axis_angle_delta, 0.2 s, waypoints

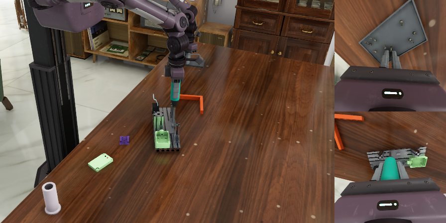R 526 -55 170, 1 0 -100, 43 -90 1, 36. L 384 565 16, 0 0 -100, 87 -50 0, 8. Base. Camera 901 -1229 873, -27 79 -54, 93 35 4

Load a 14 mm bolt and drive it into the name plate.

right position: -0.1 0.0 -0.4; rotation: 0.61 0.79 0.00 0.5; gripper: 2.6
left position: 0.1 0.0 0.0; gripper: 1.1
base: 0.0 0.0 0.0
